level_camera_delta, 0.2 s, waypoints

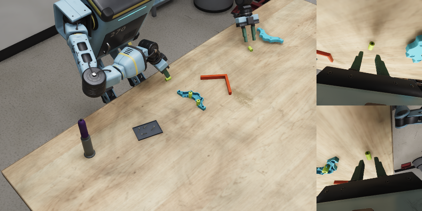R -11 1200 1434, 34 91 24, -56 -1 83, 30. L 441 1189 1682, 16 82 -55, 96 0 28, 36. Base. Camera 1251, -3 70 71, 100 4 0

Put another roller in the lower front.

R500516500 L500500500
